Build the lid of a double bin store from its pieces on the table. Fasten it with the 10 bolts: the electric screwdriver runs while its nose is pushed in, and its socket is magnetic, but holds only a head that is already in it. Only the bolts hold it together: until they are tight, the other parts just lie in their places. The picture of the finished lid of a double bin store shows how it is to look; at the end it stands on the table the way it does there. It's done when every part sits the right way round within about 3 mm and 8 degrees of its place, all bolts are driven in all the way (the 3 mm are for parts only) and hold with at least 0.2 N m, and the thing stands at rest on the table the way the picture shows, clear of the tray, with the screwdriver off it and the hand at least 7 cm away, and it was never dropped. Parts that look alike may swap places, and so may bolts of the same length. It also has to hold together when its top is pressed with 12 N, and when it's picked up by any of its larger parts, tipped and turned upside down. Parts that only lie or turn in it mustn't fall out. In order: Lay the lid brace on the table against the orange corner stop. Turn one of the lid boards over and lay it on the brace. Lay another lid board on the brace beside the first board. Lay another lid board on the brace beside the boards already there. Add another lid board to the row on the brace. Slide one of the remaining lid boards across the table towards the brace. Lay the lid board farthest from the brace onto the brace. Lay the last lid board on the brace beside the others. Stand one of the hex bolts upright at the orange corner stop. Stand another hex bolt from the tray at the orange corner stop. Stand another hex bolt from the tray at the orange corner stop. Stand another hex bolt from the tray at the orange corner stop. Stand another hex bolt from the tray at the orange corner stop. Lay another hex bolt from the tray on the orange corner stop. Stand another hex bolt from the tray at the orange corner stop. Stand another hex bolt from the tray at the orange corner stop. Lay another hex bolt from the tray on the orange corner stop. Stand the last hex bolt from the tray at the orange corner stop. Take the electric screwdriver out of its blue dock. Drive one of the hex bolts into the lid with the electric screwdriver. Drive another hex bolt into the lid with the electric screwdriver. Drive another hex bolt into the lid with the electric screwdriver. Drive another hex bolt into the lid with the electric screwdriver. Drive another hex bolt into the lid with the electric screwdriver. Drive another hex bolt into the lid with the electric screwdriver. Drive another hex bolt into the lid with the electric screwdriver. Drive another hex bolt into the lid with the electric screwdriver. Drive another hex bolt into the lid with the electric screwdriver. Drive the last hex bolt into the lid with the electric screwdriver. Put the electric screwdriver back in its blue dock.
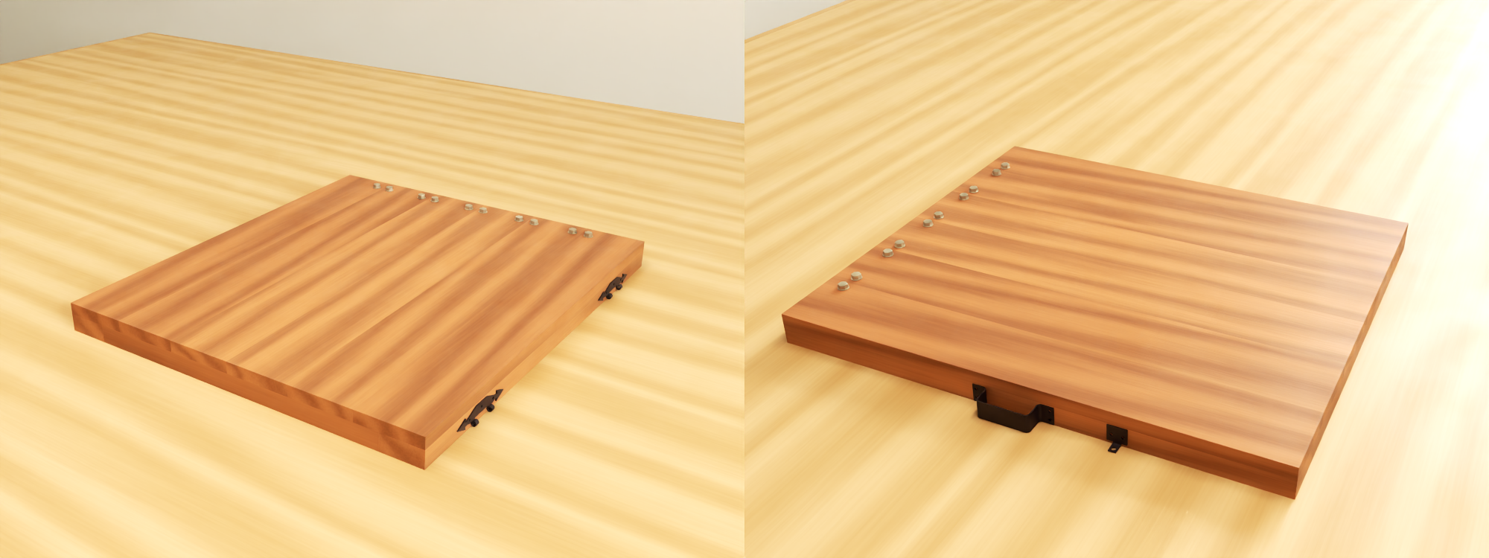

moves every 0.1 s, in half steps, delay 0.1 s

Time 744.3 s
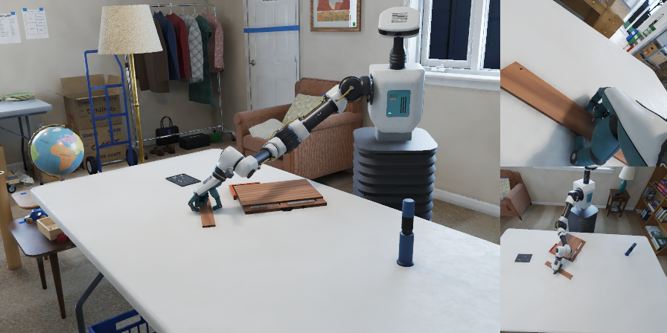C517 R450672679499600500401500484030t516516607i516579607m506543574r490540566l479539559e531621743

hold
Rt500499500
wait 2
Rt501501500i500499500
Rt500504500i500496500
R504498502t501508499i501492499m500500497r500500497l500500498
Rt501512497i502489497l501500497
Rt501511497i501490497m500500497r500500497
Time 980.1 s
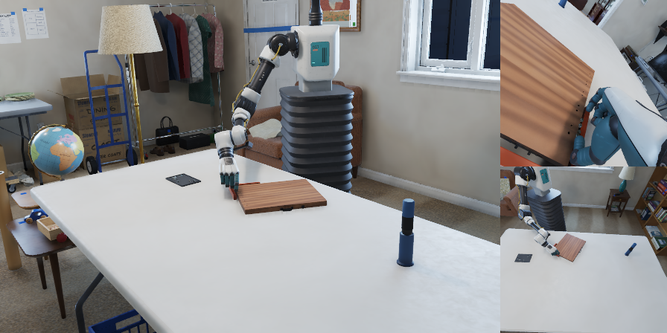C517 R476666717502599488519488403029t516516607i516578608m507544574r490541566l479539559e487601821

hold
hold
hold
hold
hold
hold
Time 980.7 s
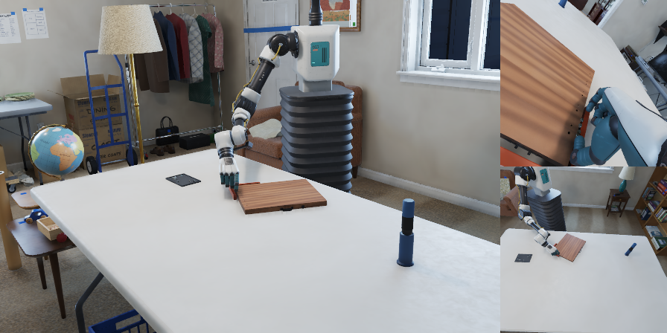C517 R476666717502599488519488403029t516516607i516578608m507544574r490541566l479539559e487601821

hold
hold
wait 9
Rt499500501
hold
hold
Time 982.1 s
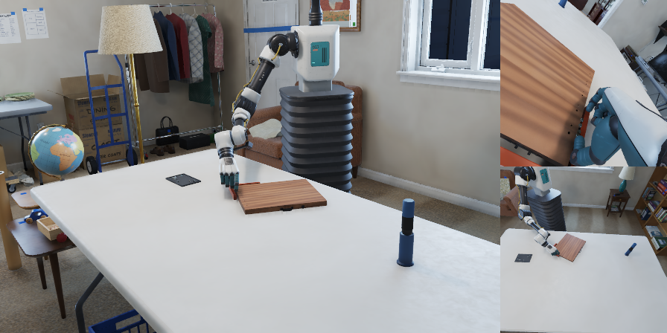C517 R476666717502599488519488403029t516516607i516578608m507544574r490541566l479539559e487601821

Rt500499500
hold
hold
hold
hold
